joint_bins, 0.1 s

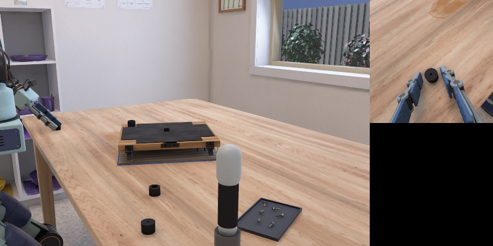R joints -88 47 -7 104 -43 58 146, 262 385 26, 61 -35 -71, -50 -87 0, 42. Torso joints 279. Base. Camera 5 -1142 375, 48 84 -24, 87 -50 -1

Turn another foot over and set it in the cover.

128 128 128 128 128 128 128 6 128 128 128 128
